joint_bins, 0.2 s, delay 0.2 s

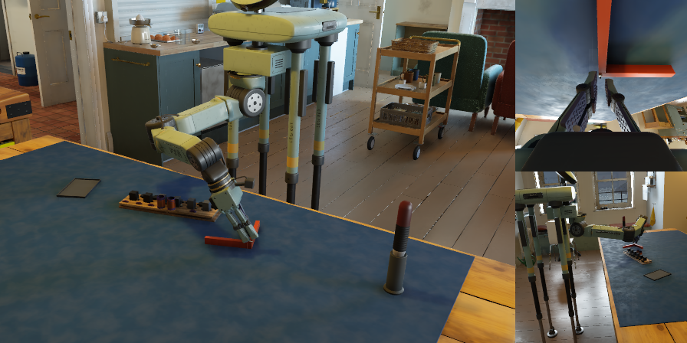R joints 20 81 -81 86 -78 78 -49, 710 334 49, -19 46 -87, -92 -39 0, 13. Torso joints 610. Base. Camera 1727 980 707, -79 -49 -37, -53 85 2

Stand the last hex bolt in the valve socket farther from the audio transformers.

135 102 139 118 149 126 98 28 128 128 128 128
